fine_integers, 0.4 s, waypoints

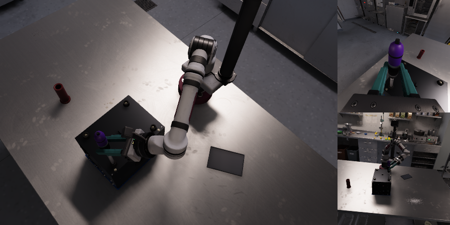R 538 85 331, 49 -70 -51, -83 -56 -3, 30. Camera 618 413 1078, -35 -33 -88, -73 68 4
53767,8493,33067,21110,-11464,12272,2999

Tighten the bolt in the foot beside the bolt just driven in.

53776,8484,33409,21194,-11579,12253,0
